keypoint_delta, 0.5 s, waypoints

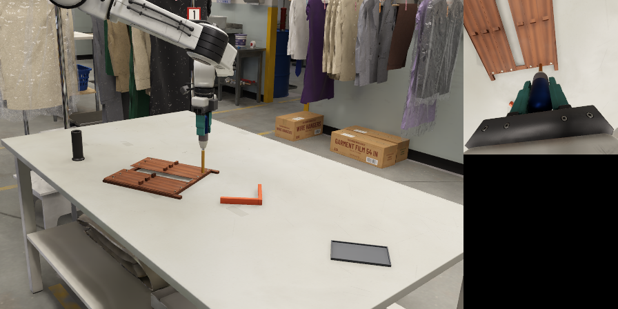R -85 472 1672, 0 100 -1, 42 1 91, 34. Base. Camera 644, 1 32 95, 100 -3 0

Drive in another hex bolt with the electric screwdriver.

R499506499515499532486499470 B500500500
